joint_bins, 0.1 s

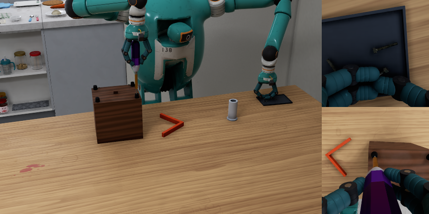R joints 97 68 -67 94 -77 103 -44, 467 -258 1099, -3 -4 -100, 4 -100 4, 21, tips 0 -18 145, 12 19 146, -12 20 146. L joints 67 93 -104 119 -108 44 -60, 282 420 761, 0 1 -100, -29 -96 -1, 0, tips 0 6 128, 12 -4 129, -12 -4 130. Torso joints 483. Base. Camera 1937 -558 1650, -86 23 -45, 26 96 -1

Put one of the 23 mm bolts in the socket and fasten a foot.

128 128 128 128 128 128 128 12 128 128 128 128 128 128 128 128 128 128 128 128 128 128 128 128 0 128 129 130 128 127 129 128 127 129 128 128 128 128
